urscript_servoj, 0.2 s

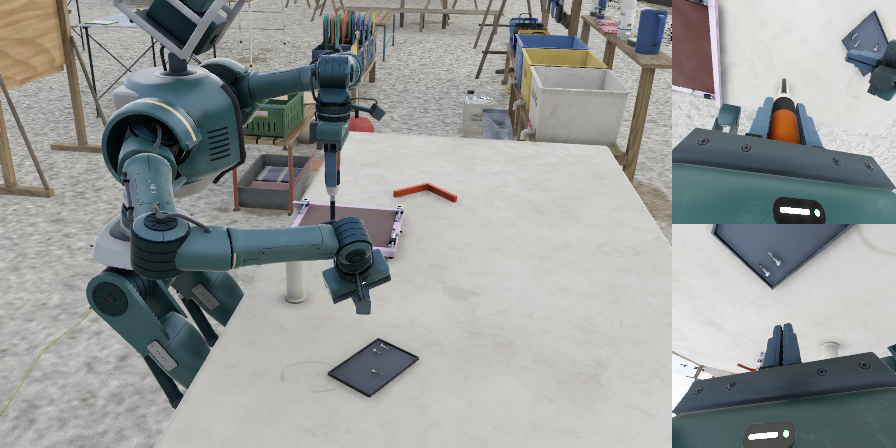R joints 66 66 -75 97 -73 69 -96, 461 -267 87, 4 51 -86, -86 -42 -29, 2. L joints 104 -5 -80 80 -77 100 88, 380 -110 275, -1 0 -100, 1 -100 0, 30. Torso joints 334. Base. Camera 586 -1358 738, -14 90 -41, 99 16 1
servoj([1.1583, 1.1526, -1.3034, 1.6888, -1.2763, 1.1975, -1.6811]) # right
rq_move(251) # right
servoj([1.8120, -0.0856, -1.4042, 1.3994, -1.3486, 1.7493, 1.5326]) # left
rq_move(185) # left
set_torso([0.334])
set_base([0.000, 0.000, 0.0000])

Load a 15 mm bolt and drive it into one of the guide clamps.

servoj([1.0953, 1.2068, -1.3156, 1.7679, -1.0324, 1.0208, -1.6407]) # right
rq_move(254) # right
servoj([1.8174, -0.0883, -1.4010, 1.3920, -1.3465, 1.7532, 1.5295]) # left
rq_move(255) # left
set_torso([0.331])
